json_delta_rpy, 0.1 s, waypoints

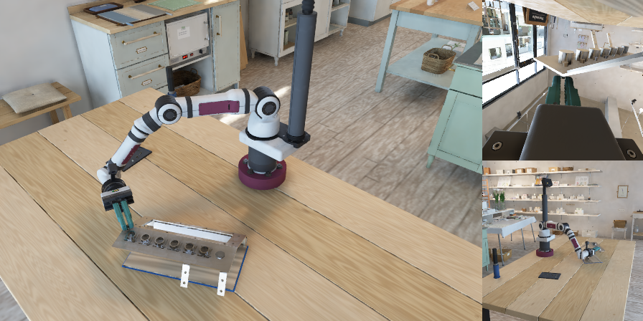R 525 -22 129, 35 94 3, -94 35 -1, 6. Camera 838 678 850, -59 -55 -59, -68 73 0

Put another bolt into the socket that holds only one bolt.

{"arm": {"position": {"x": -0.8, "y": 0.8, "z": -3.3}, "grip": 0.07}}
